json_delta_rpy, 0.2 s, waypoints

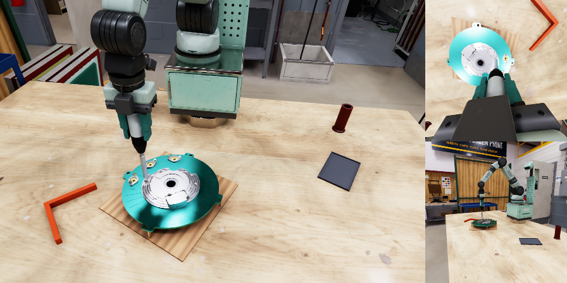R 435 -107 221, -1 0 -100, -2 -100 0, 35. Camera 916 107 600, -78 -6 -62, -11 99 3

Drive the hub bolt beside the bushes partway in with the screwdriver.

{"arm": {"position": {"x": -0.1, "y": 0.4, "z": -4.0}, "rotation": {"roll": 0.0, "pitch": 0.0, "yaw": 0.1}, "grip": 0.00}}
